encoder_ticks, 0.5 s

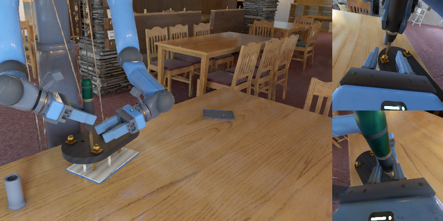R joints 12 12 93 63 -101 103, 526 -110 220, 11 87 -48, 99 -14 -2, 30. L joints -9 18 65 73 -82 86, 527 -69 157, -4 -96 -29, -100 3 1, 50. Torso joints 724. Base. Camera 1291 -403 573, -74 55 -38, 58 81 3
2184,2187,3103,2769,900,3216,30,1945,2257,2785,2884,1120,3028,50,724,0,0,2048

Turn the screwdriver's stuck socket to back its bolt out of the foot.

2180,2185,3117,2756,901,3211,0,1945,2256,2788,2884,1120,3029,50,725,0,0,2048
